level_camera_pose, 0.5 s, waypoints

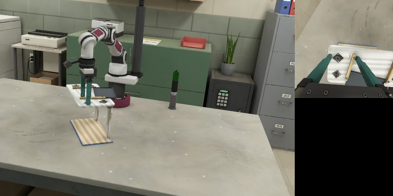R -224 463 1303, -1 100 1, -42 -1 91, 80. Camera 669, 3 32 95, 100 -9 0
R444616576499600501458499591080

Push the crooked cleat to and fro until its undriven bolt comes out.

R444616576499600501458499591072
